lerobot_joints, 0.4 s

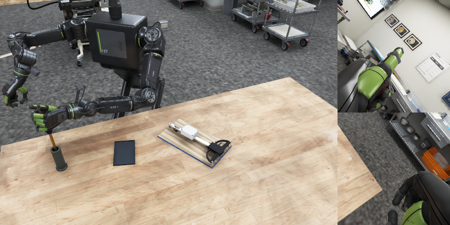R joints 81 51 -76 107 50 -90 77, 541 -258 173, 0 0 -100, 91 -42 0, 2, tips 18 35 106, 18 60 108, 6 43 74, -10 41 66, -21 39 59. L joints 50 9 -39 73 21 -7 102, 688 -43 295, 33 -94 13, -93 -34 -16, 0, tips 68 -94 79, 21 -38 75, 5 -31 66, -11 -29 64, -29 -45 75. Torso joints 358. Base. Camera 1260 683 907, -75 -24 -62, -31 95 1
{"right_j1.pos": 81.3, "right_j2.pos": 50.9, "right_j3.pos": -76.1, "right_j4.pos": 106.8, "right_j5.pos": 50.1, "right_j6.pos": -90.4, "right_j7.pos": 76.9, "right_grip.pos": 2, "right_thumb_x.pos": 17.7, "right_thumb_y.pos": 34.6, "right_thumb_z.pos": 106.2, "right_index_x.pos": 18.3, "right_index_y.pos": 59.6, "right_index_z.pos": 107.7, "right_middle_x.pos": 6.4, "right_middle_y.pos": 43.3, "right_middle_z.pos": 73.8, "right_ring_x.pos": -9.9, "right_ring_y.pos": 40.7, "right_ring_z.pos": 65.7, "right_little_x.pos": -21.2, "right_little_y.pos": 39.1, "right_little_z.pos": 59.3, "left_j1.pos": 49.8, "left_j2.pos": 9.3, "left_j3.pos": -39.2, "left_j4.pos": 72.9, "left_j5.pos": 21.4, "left_j6.pos": -7.1, "left_j7.pos": 101.6, "left_grip.pos": 0, "left_thumb_x.pos": 68.2, "left_thumb_y.pos": -94.2, "left_thumb_z.pos": 79.5, "left_index_x.pos": 21.2, "left_index_y.pos": -38.3, "left_index_z.pos": 75.3, "left_middle_x.pos": 4.9, "left_middle_y.pos": -31.3, "left_middle_z.pos": 66.2, "left_ring_x.pos": -10.9, "left_ring_y.pos": -29.4, "left_ring_z.pos": 63.7, "left_little_x.pos": -28.7, "left_little_y.pos": -44.9, "left_little_z.pos": 75.0, "t1.pos": 358.2, "forward.pos": 0.0, "left.pos": 0.0, "turn_left.pos": 0.0}

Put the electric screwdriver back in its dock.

{"right_j1.pos": 81.3, "right_j2.pos": 51.0, "right_j3.pos": -76.1, "right_j4.pos": 106.8, "right_j5.pos": 50.1, "right_j6.pos": -90.4, "right_j7.pos": 76.9, "right_grip.pos": 2, "right_thumb_x.pos": 17.8, "right_thumb_y.pos": 35.4, "right_thumb_z.pos": 106.5, "right_index_x.pos": 18.4, "right_index_y.pos": 58.6, "right_index_z.pos": 108.2, "right_middle_x.pos": 6.4, "right_middle_y.pos": 43.5, "right_middle_z.pos": 73.4, "right_ring_x.pos": -9.9, "right_ring_y.pos": 40.7, "right_ring_z.pos": 65.8, "right_little_x.pos": -21.1, "right_little_y.pos": 39.1, "right_little_z.pos": 59.4, "left_j1.pos": 49.2, "left_j2.pos": 9.3, "left_j3.pos": -39.6, "left_j4.pos": 72.1, "left_j5.pos": 21.3, "left_j6.pos": -5.9, "left_j7.pos": 101.2, "left_grip.pos": 0, "left_thumb_x.pos": 64.8, "left_thumb_y.pos": -95.9, "left_thumb_z.pos": 79.8, "left_index_x.pos": 21.4, "left_index_y.pos": -38.9, "left_index_z.pos": 71.8, "left_middle_x.pos": 4.9, "left_middle_y.pos": -33.7, "left_middle_z.pos": 61.9, "left_ring_x.pos": -11.0, "left_ring_y.pos": -30.6, "left_ring_z.pos": 59.9, "left_little_x.pos": -28.7, "left_little_y.pos": -44.8, "left_little_z.pos": 73.7, "t1.pos": 358.2, "forward.pos": 0.0, "left.pos": 0.0, "turn_left.pos": 0.0}
